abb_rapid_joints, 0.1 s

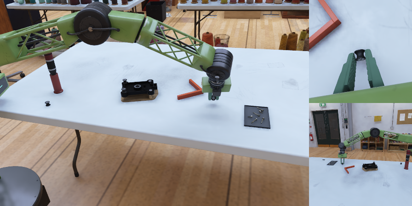R joints 4 72 45 32 66 -105, 1166 43 26, 3 48 -87, 100 -6 1, 21. Torso joints 616. Base. Camera 946 -993 653, -3 85 -52, 100 0 -7
MoveAbsJ [3.9,71.8,45.4,32.3,65.8,-104.8], vmax, fine, tool0;
g_MoveTo 20.9;
Set_torso [616.3];
Set_base [0.0,0.0,0.0];

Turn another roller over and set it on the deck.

MoveAbsJ [2.5,71.2,45.0,24.2,64.7,-99.7], vmax, fine, tool0;
g_MoveTo 12.8;
Set_base [0.0,0.2,0.0];
